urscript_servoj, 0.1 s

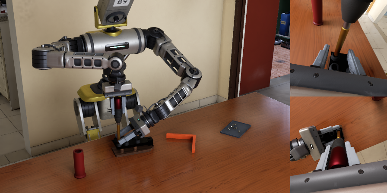R joints 102 35 -97 99 -81 88 69, 448 -130 207, 0 0 -100, -10 -99 0, 32. L joints 62 18 -86 76 -57 38 -70, 445 -124 77, -9 -88 -47, -99 11 0, 44. Torso joints 378. Base. Camera 1903 -668 916, -84 38 -39, 41 91 0
servoj([1.7753, 0.6187, -1.6944, 1.7313, -1.4093, 1.5357, 1.2053]) # right
rq_move(182) # right
servoj([1.0810, 0.3061, -1.4961, 1.3237, -0.9951, 0.6716, -1.2296]) # left
rq_move(154) # left
set_torso([0.378])
set_base([0.000, 0.000, 0.0000])

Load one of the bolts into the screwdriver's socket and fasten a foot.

servoj([1.7697, 0.6189, -1.6969, 1.7328, -1.4149, 1.5306, 1.2058]) # right
rq_move(205) # right
set_base([0.000, 0.000, 0.0002])
